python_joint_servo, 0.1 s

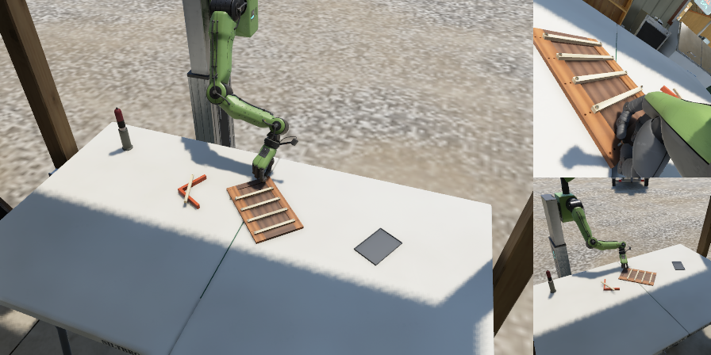R joints 2 36 77 -91 106, 357 -529 14, 0 -1 -100, -37 -93 1, 0, tips 11 37 105, 25 55 107, 6 44 76, -10 41 68. Torso joints 763. Base. Camera 821 -1827 1197, -25 72 -65, 95 33 -1
arm.servo_j([0.040, 0.626, 1.337, -1.596, 1.850])
arm.gripper.move(0.000)
arm.move_thumb(0.011, 0.037, 0.105)
arm.move_index(0.025, 0.055, 0.107)
arm.move_middle(0.006, 0.044, 0.076)
arm.move_ring(-0.010, 0.041, 0.068)
torso.move(0.763)
base.move(0.000, 0.000, 0.000)

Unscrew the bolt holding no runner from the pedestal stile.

arm.servo_j([0.040, 0.628, 1.338, -1.595, 1.850])
arm.gripper.move(0.002)
arm.move_thumb(0.014, 0.034, 0.105)
arm.move_index(0.023, 0.058, 0.107)
arm.move_ring(-0.010, 0.041, 0.067)
